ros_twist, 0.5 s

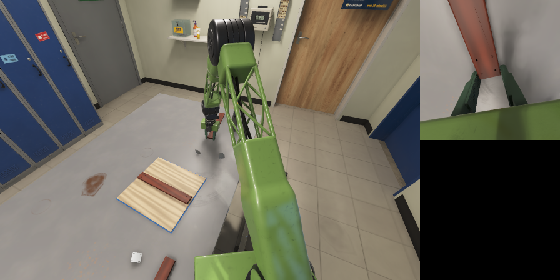R 863 110 1, 0 0 -100, -40 -92 0, 41. Base. Head -5 42. Camera 23 187 748, 74 -7 -67, -9 -100 0

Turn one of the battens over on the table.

twist: {linear: {x: 0.000, y: -0.001, z: 0.024}, angular: {x: 0.01, y: -0.01, z: 0.00}}
gripper: {position: 0.054}
cmd_vel: {linear: {x: 0.000, y: 0.000}, angular: {z: 0.000}}
head: {pan: 0.00, tilt: 0.00}
